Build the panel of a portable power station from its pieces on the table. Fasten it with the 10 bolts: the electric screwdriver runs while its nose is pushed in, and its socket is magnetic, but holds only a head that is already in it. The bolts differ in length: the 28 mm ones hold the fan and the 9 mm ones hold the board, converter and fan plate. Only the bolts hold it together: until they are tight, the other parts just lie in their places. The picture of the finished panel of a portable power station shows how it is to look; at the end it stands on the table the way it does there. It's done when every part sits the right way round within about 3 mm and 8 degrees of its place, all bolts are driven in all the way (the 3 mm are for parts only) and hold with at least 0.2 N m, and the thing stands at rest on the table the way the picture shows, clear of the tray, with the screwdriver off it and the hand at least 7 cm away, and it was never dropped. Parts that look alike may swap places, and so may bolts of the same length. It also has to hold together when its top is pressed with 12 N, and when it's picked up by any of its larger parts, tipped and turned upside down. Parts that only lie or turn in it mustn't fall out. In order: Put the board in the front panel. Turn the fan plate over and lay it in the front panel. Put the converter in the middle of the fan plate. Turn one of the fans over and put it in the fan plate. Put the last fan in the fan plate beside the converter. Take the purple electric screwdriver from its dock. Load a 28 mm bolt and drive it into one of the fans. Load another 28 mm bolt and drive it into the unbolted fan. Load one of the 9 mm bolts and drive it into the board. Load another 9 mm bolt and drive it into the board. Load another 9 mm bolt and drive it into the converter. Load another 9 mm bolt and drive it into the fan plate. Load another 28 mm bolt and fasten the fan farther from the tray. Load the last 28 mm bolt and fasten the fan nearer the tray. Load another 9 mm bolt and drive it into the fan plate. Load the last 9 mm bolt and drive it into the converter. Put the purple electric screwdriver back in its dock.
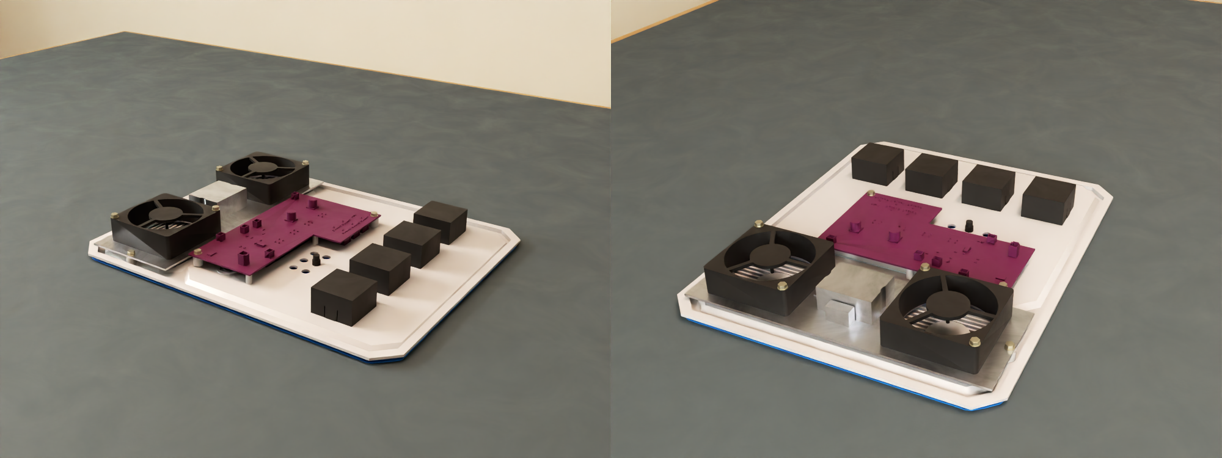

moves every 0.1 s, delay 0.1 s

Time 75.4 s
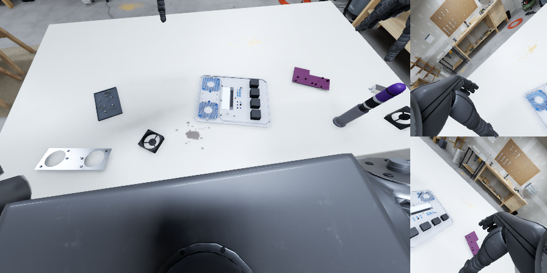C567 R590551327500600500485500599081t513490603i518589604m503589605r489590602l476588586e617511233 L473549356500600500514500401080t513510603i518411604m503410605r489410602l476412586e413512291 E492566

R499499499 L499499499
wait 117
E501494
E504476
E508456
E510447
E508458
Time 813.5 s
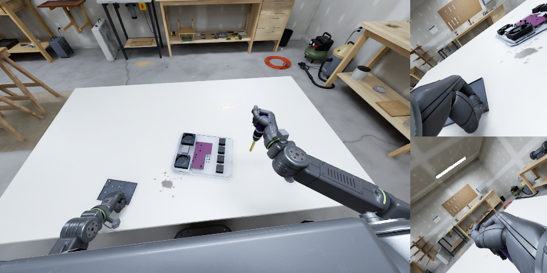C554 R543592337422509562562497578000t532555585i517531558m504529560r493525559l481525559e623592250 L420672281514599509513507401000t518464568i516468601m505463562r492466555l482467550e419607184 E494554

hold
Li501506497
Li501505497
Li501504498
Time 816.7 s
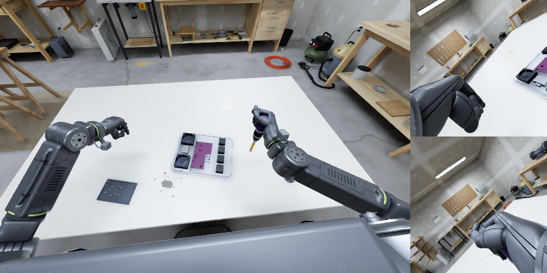C554 R543592336422509562562497578000t532555585i517531558m504529560r493525559l481525559e623592250 L427619336508597522473523407000t518463568i514459605m505463562r492466555l482467550e398605235 E494554

L503486516503504501500
Rt496504498 L502491509
hold
Rm500509483
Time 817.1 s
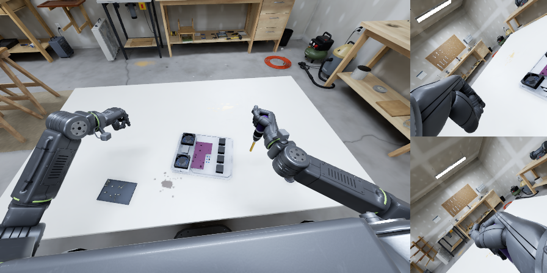C554 R543592336422509562562497578000t532555585i517531558m504529560r493525559l481525559e623592249 L428614342508597524469525408000t518463568i514459605m505463562r492466555l482467550e398604242 E494554

hold
hold
Rr499508479
hold
hold
Ri500506488
hold
Rt497504498
hold
hold
Rm501509484
Rl500509477
Rl500509478
Rl500509477
Rl500509478
Rm500509484
hold
hold
hold
Rm499509484
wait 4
Rt498504498
hold
hold
hold
Rr500509479l499509478
Rm500509483
hold
hold
Rt497504498
hold
hold
hold
Rt496504498
hold
Rl500509478
hold
hold
hold
Rr499508479
hold
hold
hold
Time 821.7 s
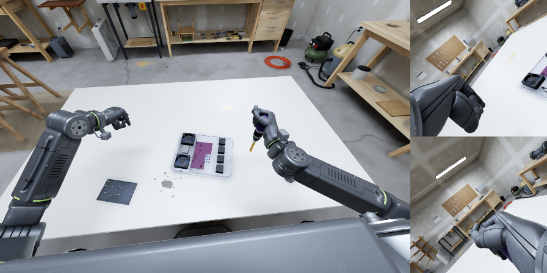C554 R543592336422509562562497578000t532555585i517531558m505529560r493525559l481525559e623592250 L428614342508597525469526409000t518463568i514459605m505463562r492466555l482467550e398604243 E494554

hold
hold
Ri500506487m501509484
hold
hold
hold
Rm500509484
hold
hold
Rt497504498
hold
Rm499509484
hold
hold
Ri500506488
hold
hold
hold
hold
hold
hold
hold
hold
hold
hold
Rm500509483
hold
hold
Ri499506488
hold
hold
hold
hold
hold
hold
Ri500506488
hold
hold
hold
hold
hold
hold
hold
hold
hold
hold
hold
hold
hold
hold
Rm501509484
hold
hold
Rm500509484
hold
hold
hold
hold
hold
hold
Rm499509484
hold
hold
hold
hold
hold
hold
hold
hold
hold
Rr500509479
Rm500509484
hold
hold
hold
hold
hold
hold
hold
hold
hold
Rr499509479
hold
hold
hold
hold
hold
hold
hold
hold
hold
hold
hold
hold
hold
hold
hold
hold
hold
Rr499508479
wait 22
Rt497503499
hold
hold
hold
hold
Lt500499502i500497501
Lt499502516i498484503
Lt497518533i498467503
Lt496538534i499458499
Lt497542521i500464496
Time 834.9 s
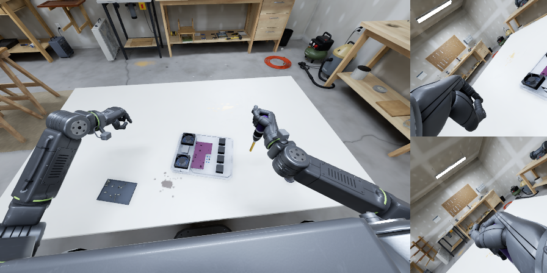C554 R543592336422509562562497578000t532555585i517531558m505529560r492525559l481525559e623592250 L428614342508597525469526409005t516469591i513440608m505463562r492466555l482467550e398604243 E494554

Lt498531506
Lt499517499
Lt499508499
hold
hold
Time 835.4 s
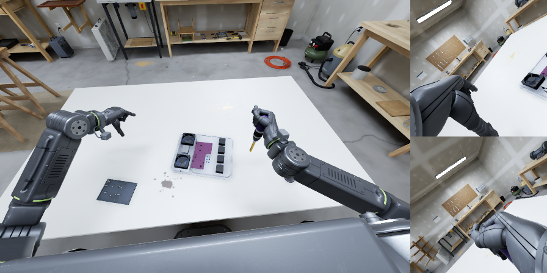C554 R543592336422509562562497578000t532555585i517531558m505529560r492525559l481525559e623592250 L428614342508597525469526409059t513510603i513414605m505463562r492466555l482467550e398604243 E494554

hold
hold
Rm501509483
hold
Rt497504498
hold
hold
Rm500509484r500509479
hold
hold
Rm499509483
Ri499507489
hold
hold
Rr499509479
hold
Ri500506488
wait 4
Rt497503498
hold
hold
Ri500506488
Rm500509484
hold
hold
hold
Lt500497501i500501500
R496500498t497503499 L495504494500501500500t500498501i500499500
R489502496 L488512486499502500500t500497501i500501500
R478506493500499500500 L478521476499504501500t500495501i500501500
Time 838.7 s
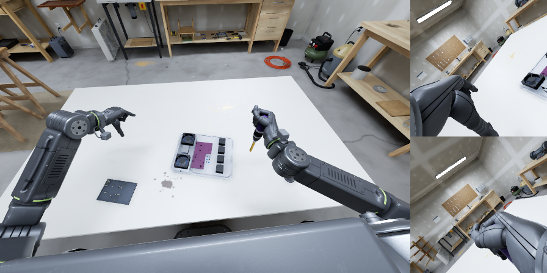C554 R543592336422509562562497578000t532555585i517531558m505529560r493525559l481525559e623592250 L428614342508597525469526409056t513508604i513416605m505463562r492466555l482467550e398604242 E494554

R466509490 L470529468498506501500t500490502i500508502m500500499r500500499l501500499
R454513488500498500500 L464534463498507501500t500480503i500517502m500500497r500500497l501500498
R444515485501498499500 L461537459498508501500t501467500i501530500
R439518484501497499500 L460539458497508501500i501526499m500500497l500500498
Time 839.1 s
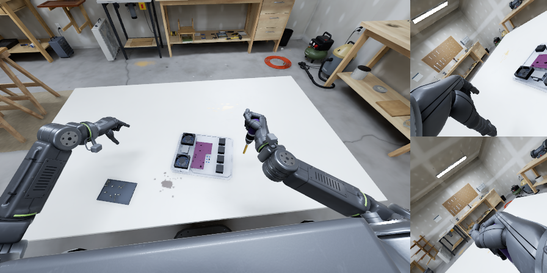C554 R534595334422509562562497579000t532555585i517531558m505529560r493525559l481525559e616601251 L420622334508597523464524410042t513499606i513424607m505463561r492466554l482467550e394602232 E494554

R436518483 L459540457497508501500t502473495i502525495m500500497r500500498l500500498
R435519482500497500500 L459540457497508501500t501492497i501507497r500500498
R435519483500497500500t497503499r499509479 L459540457498508501500t500491496i501508496m500500497r500500498l501500498e501496469
R435520482500497500500 L460540457498509502500t500503499i500496500r500500498l501499498
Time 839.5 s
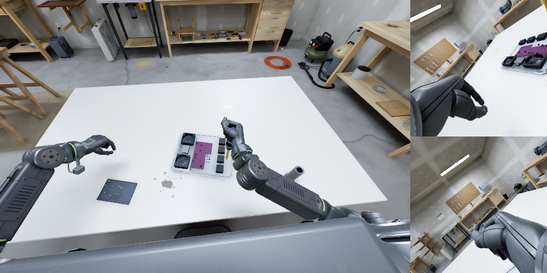C554 R515600330421508560560496580000t532555585i517531558m505529560r493525559l482525559e600616252 L408634321510598519456522413000t514467604i515455604m505463557r492466551l482467547e391597219 E494554

R435520482 L461540458497508502500t500497498i500502499m500500498r500500498
R436520481501497500500l500510478 L466540463497507501500t500504501i500495501m500500498r500500498l500500498
R437520481 L474540471498506501500t500497498i500503498m500500498r500499498l500500498
R443518482500497499500 L484536481t500504501i500496501m500500498r500499498
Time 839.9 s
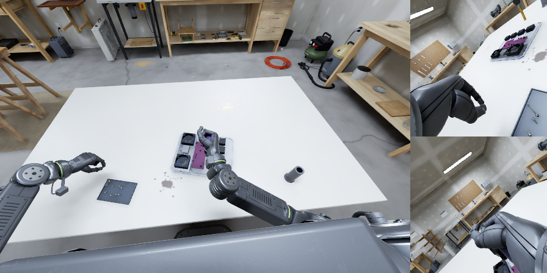C554 R495607325419508559558496581000t532555585i517531558m505529560r493525559l482525559e582625251 L396647308510598516448519416000t514467602i515454604m505463555r492466549l483466545e393598211 E494554

R450516484500497499500 L492530489t500496498i500504498m500499498
R461512487 L497521494499501501500t501496498i501504498l500499499
R470509490 L500512497r499499499
R481506492l499509478
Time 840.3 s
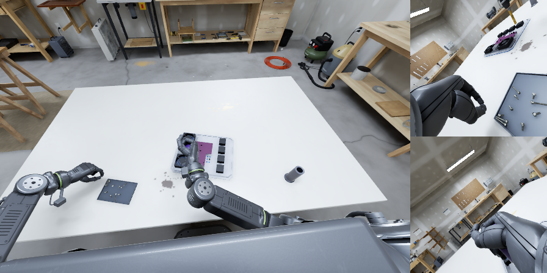C554 R474607323419507558557495582000t532555585i517531558m505529560r493524557l482525559e564623251 L387652307510598515444518419000t514466601i515455602m505462553r492465548l482466543e390596215 E494554

R489503495 Li500502499l500499500
Lt500498499r500499500
Rr499510481
hold
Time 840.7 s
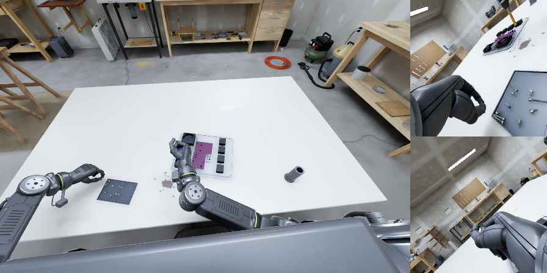C554 R469609321418507557557495582000t532555585i517531558m505529560r493524557l481525559e559624251 L387654307510598515444518419000t515465601i515455602m505462552r491464547l482465543e391596216 E494554

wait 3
Rr499510482
hold
hold
R502499499500500500500
Lt500499500i500501500
Lt499510504i499490504m500501502r500500501l500500501
R501499499 Lt499529506i498469505m500501503r500501503l501502504
Rr499510483 Lt499540503i498461502m500501508r500502505
Lt499533500i498466498m500500505l500501503
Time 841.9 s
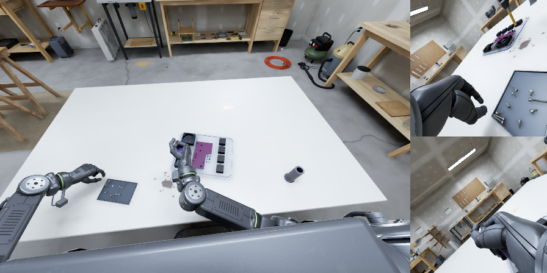C554 R473614318417507556556495583000t532555585i517531558m505529560r493524557l481525559e564629249 L392659303510598515445518418008t514474604i514445606m505463554r492464548l482465544e396602212 E494554

Lt499522496m500500505l500500501
Li500493498m500500504r500500502l500500501
Ll500500501
Lr500500502
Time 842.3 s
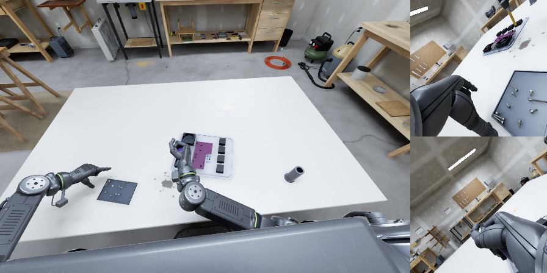C554 R473614318417507556556495583000t532555585i517531558m505529560r493524558l481525559e564629249 L392659303510598515445518418057t513508604i512413605m505463561r492466552l482466547e396602212 E494554

Rt497504498 Lt500501500r500500502l500500501
Ll500501502
hold
hold
Rr499510483l500510478
hold
Ri501506488
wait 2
Ri500506488r500510484
hold
Rl499509478
hold
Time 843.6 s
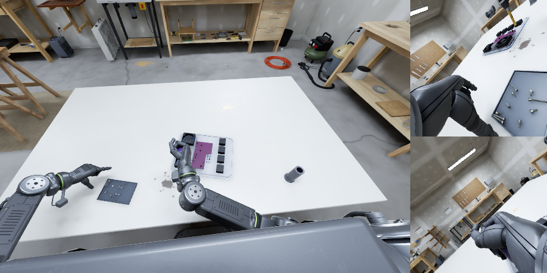C554 R473614318417507556556495583000t531555585i517531558m505529560r493524558l481525559e564629249 L392659303510598515445518418060t513511603i513411604m505463563r492466555l482467550e396602212 E494554

hold
hold
Ri499506488r499510484
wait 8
Rt496503498
Rr498510483
hold
hold
hold
hold
Rt497503499
Rr499510483
hold
hold
Ri500506487r500510483
hold
hold
hold
Rt498503499
hold
Rl500510478
hold
hold
Lt500492501i500503501
Lt500489498i500508500
Lt500486493i500511496
Lt500487487i500512491
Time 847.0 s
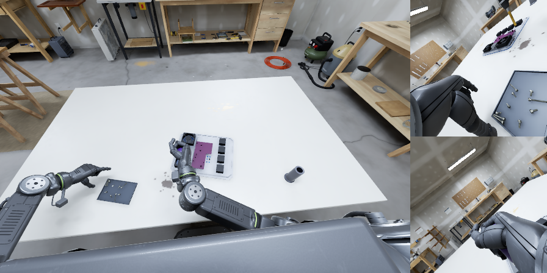C554 R473614318417507556556495583000t532555586i517531558m505529560r493524558l482525559e564629249 L392659303510598515445518418049t513502603i513418605m505463563r492466555l482467550e396602212 E494554

Rl499509478 Lt500489489i500511487
Lt500489492i500510490
Rt497504498r499510484 Lt501490497i501510495
Lt501490499i501510499
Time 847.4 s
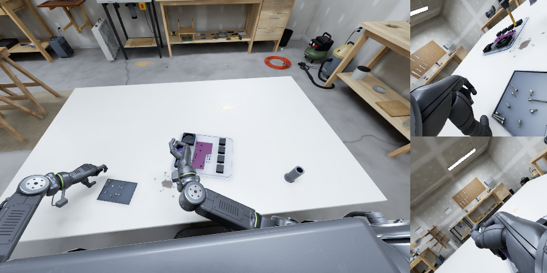C554 R473614318417507556556495583000t532555586i517531558m505529560r493524558l482525559e564629249 L392659303510598515445518418027t513487591i513432592m505463563r492466555l482467550e396602212 E494554

Lt501489500i501512500
Li501512500
Lt501495500i501505500
Lt501497500i501505500
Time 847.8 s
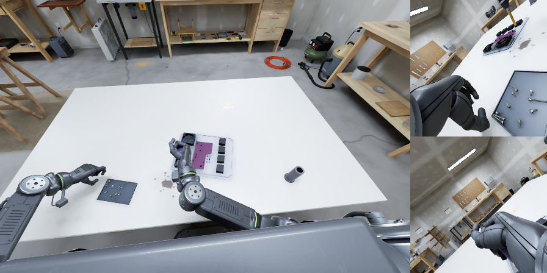C554 R473614318417507556556495583000t531555585i517531558m505529560r493524558l481525559e564629249 L392659303510598515445518418009t514476591i514446592m505463563r492466555l482467550e396602212 E494554

Lt500501500i500502499
Lt499500498i501508497m500500499r500500499l501500499
Lt501491494i503514492m500500497r500500498l501500498
Lt502483491i504518489
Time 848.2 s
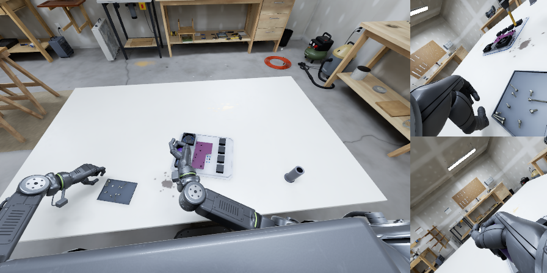C554 R473614318417507556556495583000t531555585i517531558m505529560r493524558l481525559e564629249 L392659303510598515445518418005t514475590i515451590m505463562r492466555l482467549e396602212 E494554

Rr498510483 Lt502486493i503512493m500500497r500500498l501500498
Lt499503504i498491506m500500502r500500502l500500501
Lt499504504i498491505m500500502r500500502
hold
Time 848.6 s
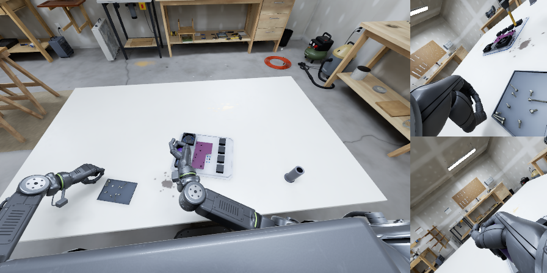C554 R473614318417507556556495583000t531555585i517531558m505529560r492524558l481525559e564629249 L392659303510598515445518418000t515468588i516456589m505464560r492466554l483467548e396602212 E494554

Ri499506488 Lm500500502r500500501l500500501
Lm500500501l500500501
Rr499510483 Lt500501500
hold
hold
Rr500510484
Ri500506488
hold
hold
Rt497504497
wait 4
